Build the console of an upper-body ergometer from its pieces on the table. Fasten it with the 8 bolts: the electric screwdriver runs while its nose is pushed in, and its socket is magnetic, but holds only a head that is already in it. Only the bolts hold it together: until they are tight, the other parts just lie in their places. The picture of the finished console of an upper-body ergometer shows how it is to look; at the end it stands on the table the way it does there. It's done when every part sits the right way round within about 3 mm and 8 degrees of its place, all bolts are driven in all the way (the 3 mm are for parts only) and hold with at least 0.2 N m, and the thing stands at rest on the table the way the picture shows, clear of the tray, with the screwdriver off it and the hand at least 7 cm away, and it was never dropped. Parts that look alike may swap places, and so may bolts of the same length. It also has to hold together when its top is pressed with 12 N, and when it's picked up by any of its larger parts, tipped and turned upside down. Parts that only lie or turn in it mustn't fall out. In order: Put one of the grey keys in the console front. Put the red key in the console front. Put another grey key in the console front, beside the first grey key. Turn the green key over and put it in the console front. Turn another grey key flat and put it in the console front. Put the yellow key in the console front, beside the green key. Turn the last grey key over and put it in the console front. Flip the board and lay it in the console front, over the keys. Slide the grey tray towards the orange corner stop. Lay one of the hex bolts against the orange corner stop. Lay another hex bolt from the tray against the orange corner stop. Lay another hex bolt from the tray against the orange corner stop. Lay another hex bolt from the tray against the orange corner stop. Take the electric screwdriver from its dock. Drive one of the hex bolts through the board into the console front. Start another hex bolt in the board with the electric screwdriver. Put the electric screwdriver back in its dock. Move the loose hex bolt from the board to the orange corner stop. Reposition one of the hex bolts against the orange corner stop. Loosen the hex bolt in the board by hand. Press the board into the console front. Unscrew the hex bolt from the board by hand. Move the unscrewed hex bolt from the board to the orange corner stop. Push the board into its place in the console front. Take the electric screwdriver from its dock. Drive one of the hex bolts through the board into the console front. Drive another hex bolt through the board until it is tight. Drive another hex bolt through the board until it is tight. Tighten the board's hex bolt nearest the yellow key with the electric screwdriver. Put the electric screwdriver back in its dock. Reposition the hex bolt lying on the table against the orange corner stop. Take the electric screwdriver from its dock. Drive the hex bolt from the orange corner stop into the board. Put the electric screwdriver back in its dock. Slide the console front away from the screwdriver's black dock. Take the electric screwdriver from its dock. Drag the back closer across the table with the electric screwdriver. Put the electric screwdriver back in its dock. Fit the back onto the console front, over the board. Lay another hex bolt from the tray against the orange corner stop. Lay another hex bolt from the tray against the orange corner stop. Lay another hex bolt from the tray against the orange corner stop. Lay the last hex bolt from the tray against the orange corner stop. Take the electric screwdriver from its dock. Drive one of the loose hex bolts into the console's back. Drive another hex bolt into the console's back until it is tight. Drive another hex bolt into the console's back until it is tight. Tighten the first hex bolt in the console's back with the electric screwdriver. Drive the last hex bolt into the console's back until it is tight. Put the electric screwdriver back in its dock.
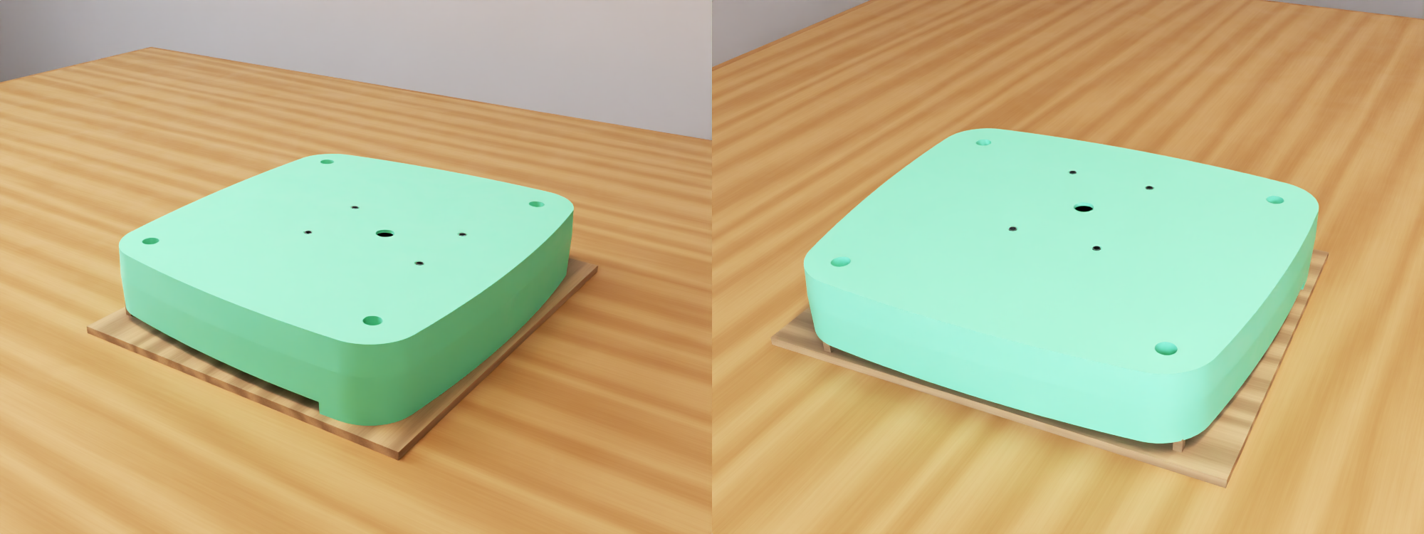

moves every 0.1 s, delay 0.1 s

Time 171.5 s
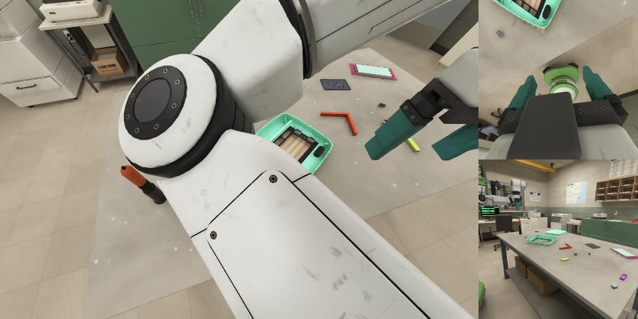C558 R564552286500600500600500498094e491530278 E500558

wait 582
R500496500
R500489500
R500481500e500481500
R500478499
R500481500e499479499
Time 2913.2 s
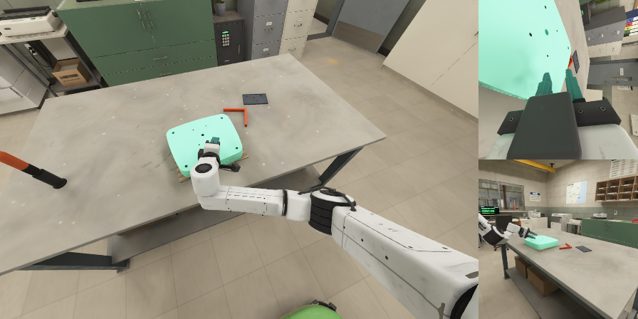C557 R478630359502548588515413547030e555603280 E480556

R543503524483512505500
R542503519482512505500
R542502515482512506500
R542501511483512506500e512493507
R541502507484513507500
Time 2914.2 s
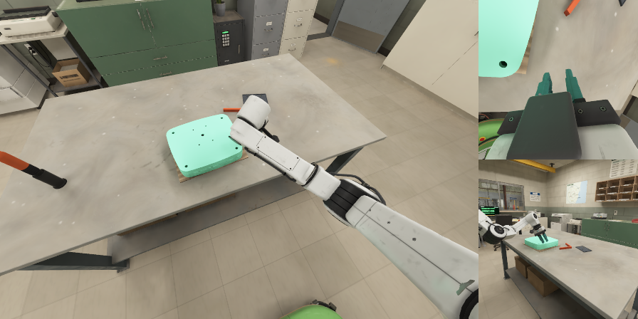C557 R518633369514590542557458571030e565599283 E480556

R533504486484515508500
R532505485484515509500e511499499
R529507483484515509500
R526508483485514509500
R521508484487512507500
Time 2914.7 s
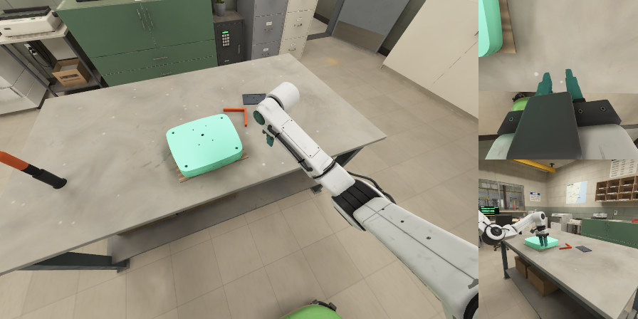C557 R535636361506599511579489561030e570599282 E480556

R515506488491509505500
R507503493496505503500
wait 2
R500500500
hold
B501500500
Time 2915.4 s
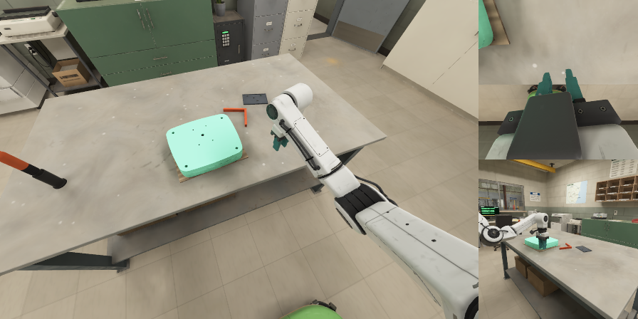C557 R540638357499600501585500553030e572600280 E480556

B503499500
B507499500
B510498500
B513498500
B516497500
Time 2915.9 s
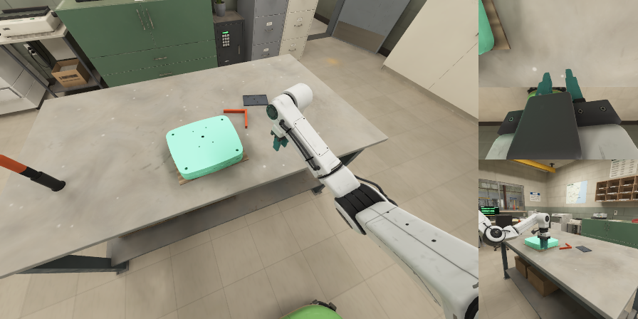C555 R544632360500600501585500552030e575594282 E480556

B520496500
B523496500
B525496500
B528495500
B531494500
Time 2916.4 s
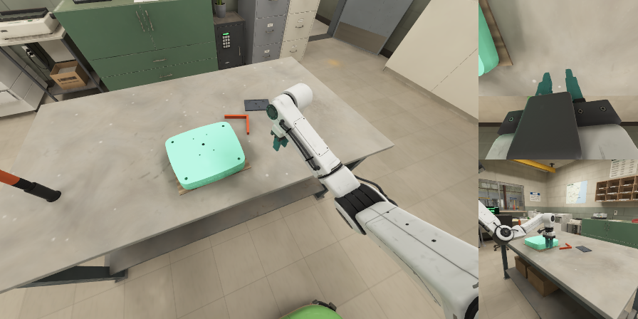C556 R541636357500600501585500552030e572598280 E480556

B533494500
B534494500
B536494500
B538493500
B539493499
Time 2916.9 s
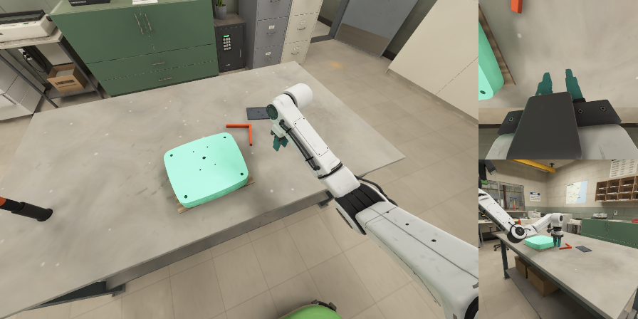C555 R543633360500600501586500552030e574595280 E480556

B540493499
B541493500
B541493500
B541492500
B541492500
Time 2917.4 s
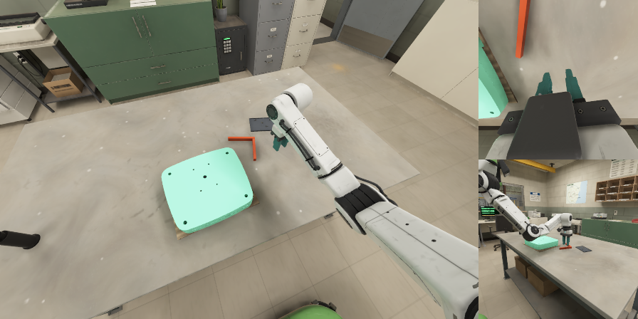C556 R541637358500600501585500552030e573599279 E480556

B541493500
B540493500
B539493500
B538493500
B536494500
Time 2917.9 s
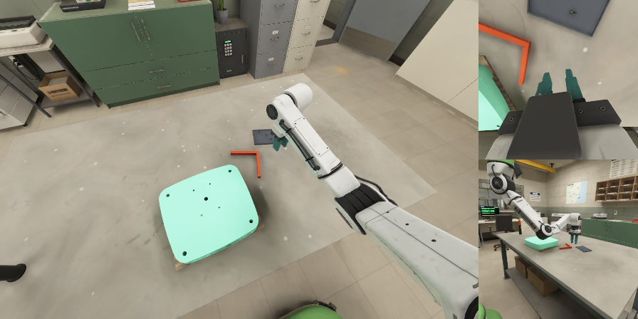C556 R541640360500600501586500552030e573602280 E480556

B534494500
B532494500
B529495500
B527495499
B525496500
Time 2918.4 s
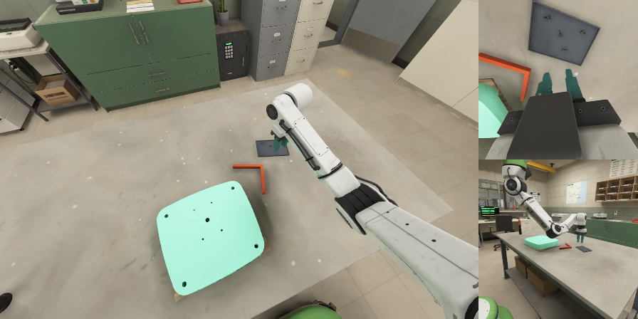C556 R543633362500600501585500552030e574594285 E480556

B522496500
B518497500
B515497500
B513498500
B509499500
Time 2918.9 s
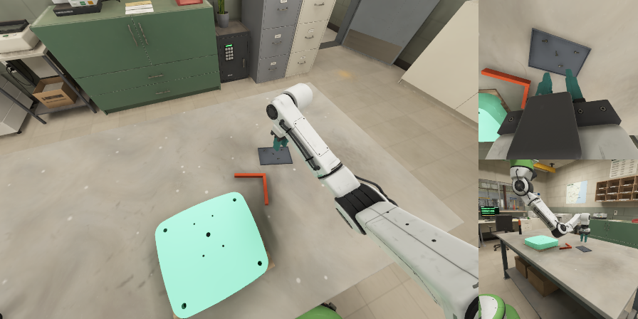C556 R547633358500600501585500552030e578595281 E480556

B505499500
hold
hold
hold
hold
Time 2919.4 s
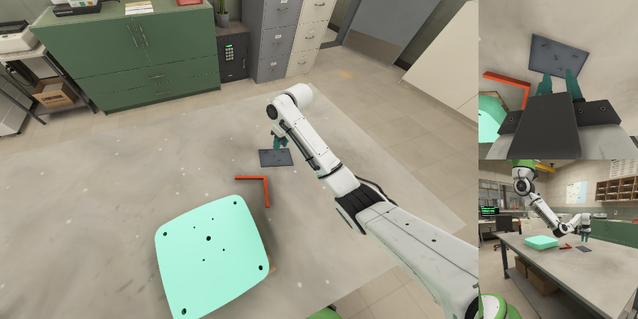C556 R545631361500600501585500553030e577593284 E480556

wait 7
R500500500
R499506500
R499514500
R499522499
R500524499
R500521500
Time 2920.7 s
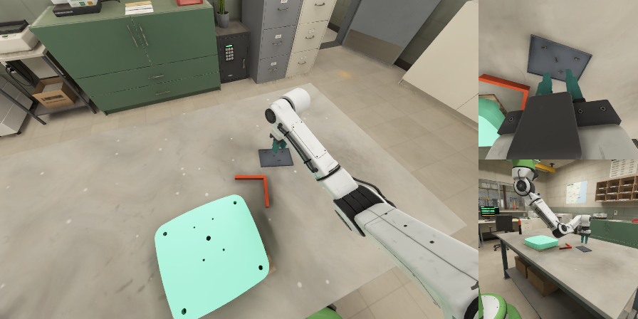C556 R545638361500600501585500553030e576595282 E480556

R500516500
R500509500
hold
hold
hold
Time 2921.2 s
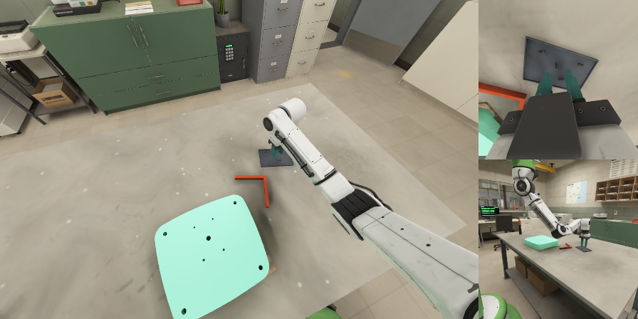C556 R545644361500600501585500553030e575596281 E480556

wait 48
R500501500500500500481
R499505499
R499510498
R499511498
R499509498
R499505499500499500500
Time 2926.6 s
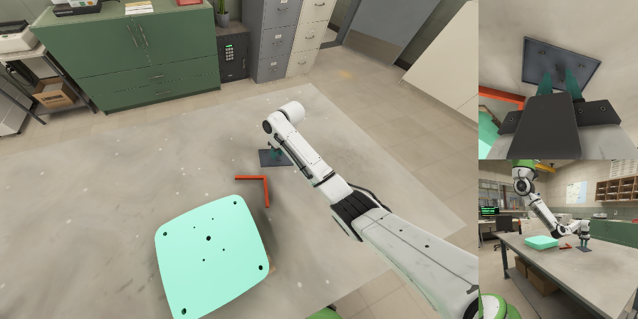C556 R545647360500600501585500553025e575596280 E480556

R500502499
hold
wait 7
R500500500
R500502500
R500503500
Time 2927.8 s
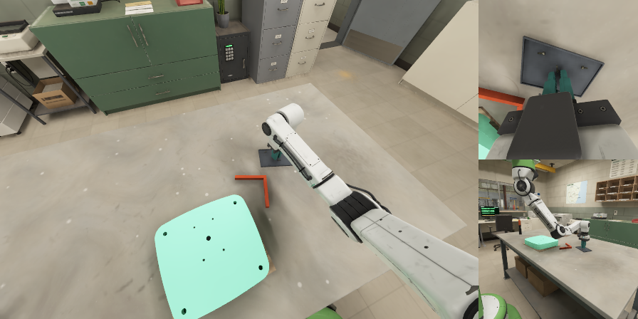C556 R544649360500600501585500553011e574597280 E480556

R501503500
R501503500
R500503500
R500503500
R500503500
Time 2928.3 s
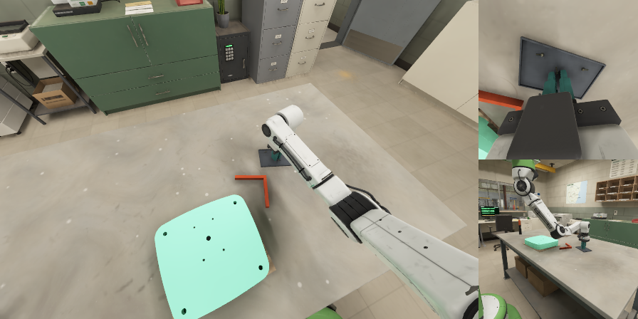C556 R545651360500600501585500553011e574597280 E480556

R500503500
R500500500
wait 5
R500500500500500500489
hold
hold
hold
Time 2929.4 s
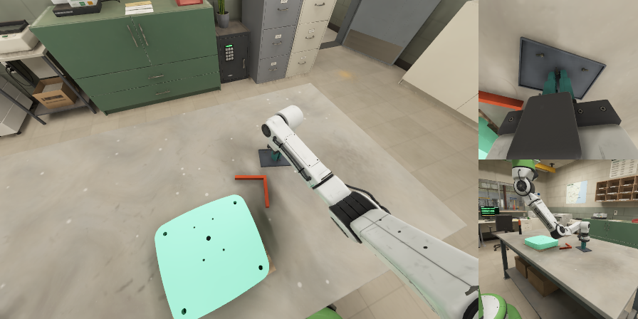C556 R545651360500600500585500553009e574597280 E480556

hold
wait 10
R500499499
R500492498
R500483497500498500500
R498475489500490500500
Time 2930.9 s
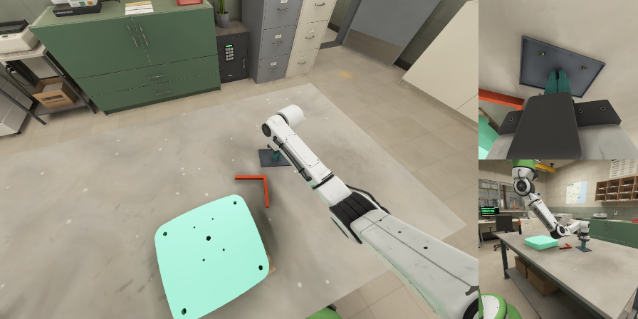C556 R545647359500600501584500554006e574597279 E480556

R495471477500479500500
R492476468499471500500
R492485465499468500500
R493494464499467500500e507512477
R494499463499467500500
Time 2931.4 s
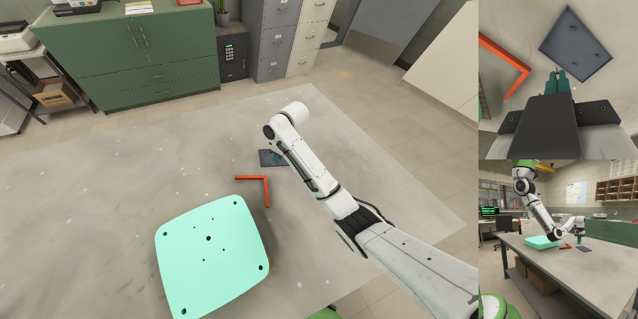C556 R541638346499600501554500584006e577601273 E480556

R494506464499468500500
R493512465500469500500
R494513472500475500500
R496510480500482499500
R498506489499489499500
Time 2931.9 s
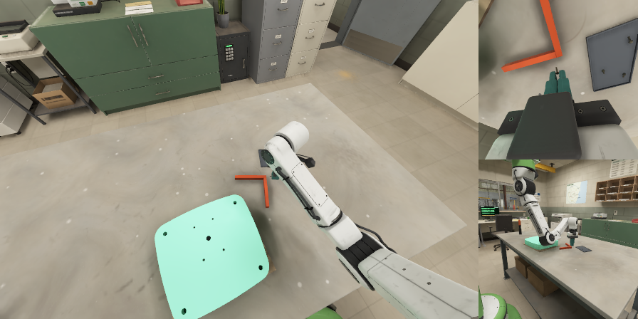C556 R539642329499600501506499600006e577608258 E480556

R499503495e503500497
hold
hold
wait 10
R500500500
R498505501
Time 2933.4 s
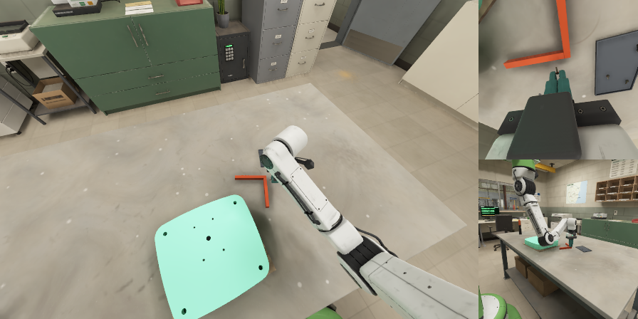C556 R538643327500600500499500600006e578609256 E480556

R496512502501501500500
R497516502
R498516501
R499511500
hold
